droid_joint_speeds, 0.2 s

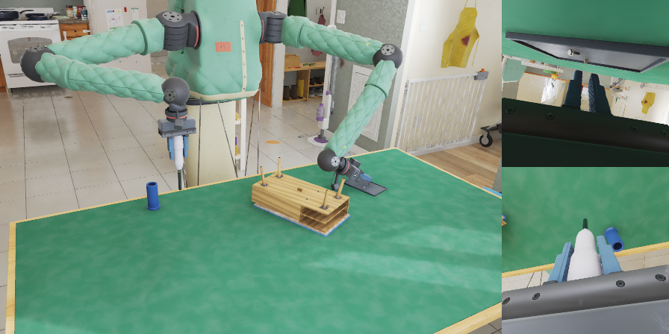R joints 65 74 -75 123 -101 86 49, 608 -402 231, 0 0 -100, -1 -100 0, 35. L joints 84 33 -130 100 52 -107 -18, 697 349 36, 13 87 -47, -99 15 0, 11. Torso joints 764. Base. Camera 1829 -774 766, -81 42 -42, 45 89 2

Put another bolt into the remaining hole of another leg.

[0.00, 0.00, 0.00, 0.00, 0.00, 0.00, 0.00, 1.00, -0.02, -0.01, 0.00, -0.01, -0.01, 0.00, 0.01, 0.90, 0.000, 0.000, 0.000, 0.00]
